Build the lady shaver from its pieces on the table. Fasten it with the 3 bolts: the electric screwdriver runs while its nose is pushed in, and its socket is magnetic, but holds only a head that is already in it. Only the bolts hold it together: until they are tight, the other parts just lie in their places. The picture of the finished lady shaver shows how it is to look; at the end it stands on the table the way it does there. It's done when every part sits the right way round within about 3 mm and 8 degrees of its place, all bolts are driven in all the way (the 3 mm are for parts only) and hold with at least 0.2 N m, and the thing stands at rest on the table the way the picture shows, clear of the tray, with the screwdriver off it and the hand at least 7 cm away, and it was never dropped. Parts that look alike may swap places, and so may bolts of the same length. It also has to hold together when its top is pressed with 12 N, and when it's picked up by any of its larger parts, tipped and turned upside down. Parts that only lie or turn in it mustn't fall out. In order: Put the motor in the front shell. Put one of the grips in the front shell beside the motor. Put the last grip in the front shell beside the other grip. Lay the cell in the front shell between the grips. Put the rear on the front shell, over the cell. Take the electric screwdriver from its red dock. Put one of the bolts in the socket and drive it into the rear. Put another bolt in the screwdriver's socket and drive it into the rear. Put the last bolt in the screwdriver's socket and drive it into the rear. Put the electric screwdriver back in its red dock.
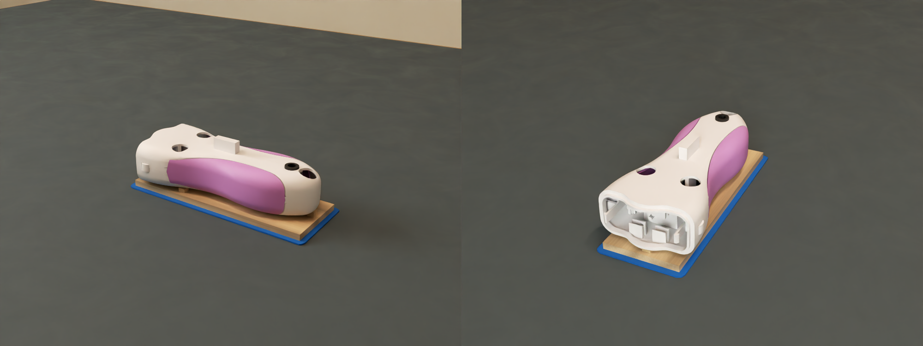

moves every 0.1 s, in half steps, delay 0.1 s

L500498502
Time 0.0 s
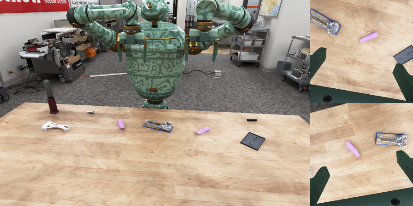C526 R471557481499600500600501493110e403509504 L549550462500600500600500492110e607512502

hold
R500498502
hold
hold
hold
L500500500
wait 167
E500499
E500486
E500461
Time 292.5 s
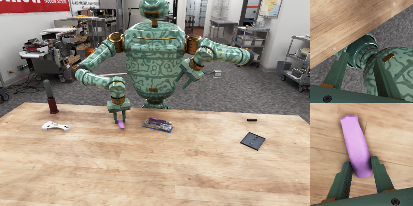C526 R452639469499600505407501464031e393580506 L532588483458584534436446554042e616555500

R500498502500500500497
hold
R498500500
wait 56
R500492502
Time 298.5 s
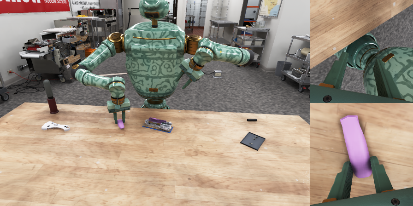C526 R452639469499600505407501464030e393580506 L532588483458584534436446554042e616555500

R500478502
R506458501499502494500 L496500499500498502497
R522440499498508482500 L486500491499490506500
R541430499499516467500 L470500476501480512497
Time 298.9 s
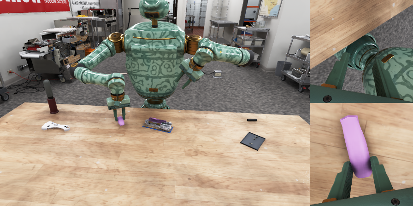C526 R453632469502600505406504465030e392578506 L531588483457583534435445553039e616555500

R565428498498520455500 L452500459504470518500e492514493
R579434497499524447500 L438502448507464521497
R587436493502524442500 L428500440507460525500
R587436493504524442500 L425500437508460529497
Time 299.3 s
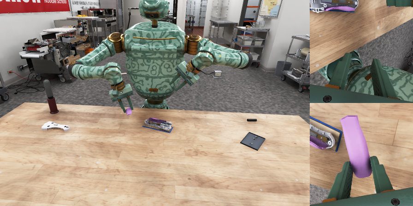C526 R467618468535594501409535479030e389577508 L520588474440576526433435536033e614558498

R587434495506524441500 L425498437511460530500
R585434498508522441500 L428500440510462528497
R577438498508518445500 L434506449510468527500
R563446499508516451500 L443512463509474521497e477530491
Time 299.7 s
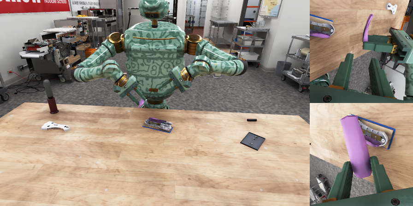C526 R485604467570571496429570496030e390583510 L505588461421560512441420513027e608566494

R541464499506512464500 L460514484505486511500
R520480500503506475500 L475510497501494506500
R508492500501502487500
L498502500
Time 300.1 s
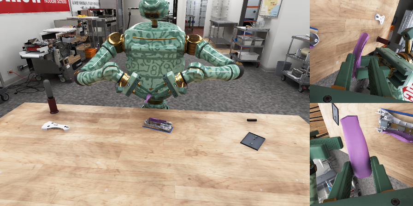C526 R493597467584553494447584503030e393590513 L497591458416553507447415505024e604571492

R500500502
hold
hold
hold
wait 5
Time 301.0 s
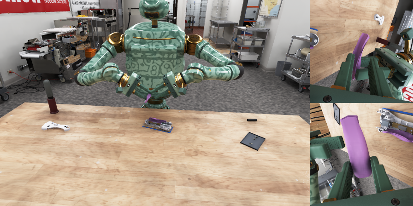C526 R493597467585553494447585503030e393591514 L497591457415553507447415505024e604571492

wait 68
L498500502500500500496
L490506502
L478514503502500500500
L474516504
L477514505
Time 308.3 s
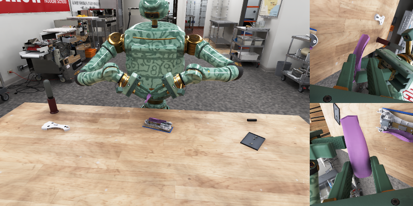C526 R493597467584553494447585503030e393591514 L495593458416553507447415505020e602572491

L484510503
L488506503
L492504502
L496502501
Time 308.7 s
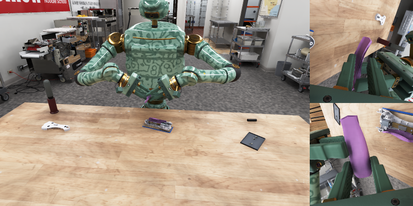C526 R493597467584553494447585503030e393591514 L491595458416553507447415504020e599574490

L498500500
L498500500500500500496
hold
L500500502500500500496
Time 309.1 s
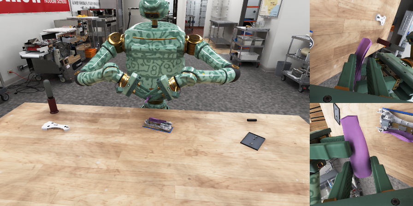C526 R493597467584553494447585503030e393591514 L490596458416553507447415504016e599574490

hold
L500498502500500500497
hold
L500498500500500500497
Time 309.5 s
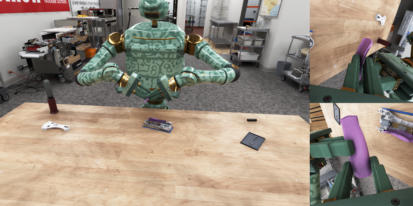C526 R493597467585553494447585503030e393591514 L490596458416553507447415504008e599574490

hold
hold
hold
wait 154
R500500502500500500512
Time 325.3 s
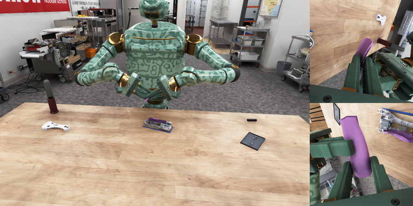C526 R493597467584553494447585503030e393591514 L490596458416553508447415504007e599574490

hold
hold
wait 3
R494494501
R482486502
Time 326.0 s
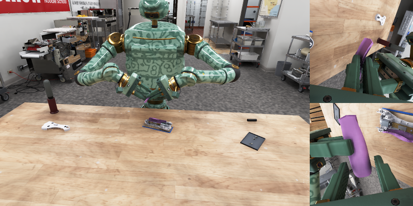C526 R493598467584553494447585503042e393591514 L490596458416553507447415504007e599574490

R464478506 L509494502500498498500
R448470507 L523484501502496498500
R434468508 L533488499504486491500
R422478509 L528512496510464481500
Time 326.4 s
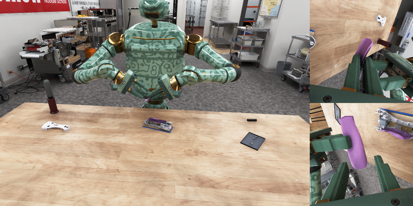C526 R486593468584553493447585503042e388588516 L492594458416554506446416503007e601573491

R414490508 L520540496514446472500
R412496509 L514554497514438472500
R416500508 L512560497513432475500
R423500504 L511562495509428477500
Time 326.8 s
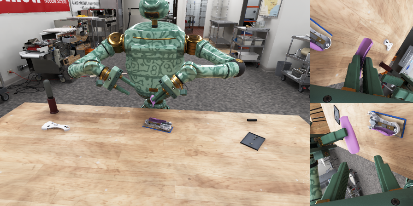C526 R468590469584553493447585503042e377582526 L497601457428568485436427475007e604567491

R435498502 L511560495506426482500
R453500502 L513560495503424485500
R474500502 L516558497499426488500
R490500502 L514556497496436491500
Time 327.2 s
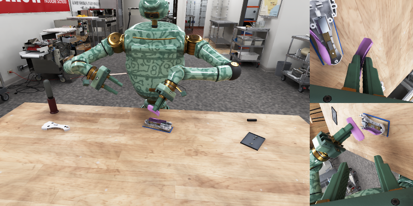C526 R455590470585553493447585503042e371579533 L499614456454577457450437440007e597571488

L510552500495450495500
L504544499495472497500
L502532502498488498500
R500500500 L502516502
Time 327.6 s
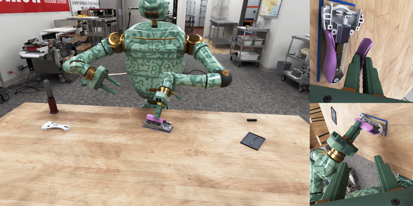C526 R453590470585553494447585503042e371578534 L501625456475577442472437428007e588581487

hold
hold
hold
hold
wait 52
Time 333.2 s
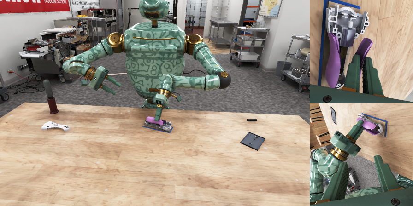C526 R453591470585553494447585503042e371578534 L501627456476577441473437428007e587582488

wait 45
L500500500
L500504500504502499500
L498510500
L500510498502500500500
L498508500
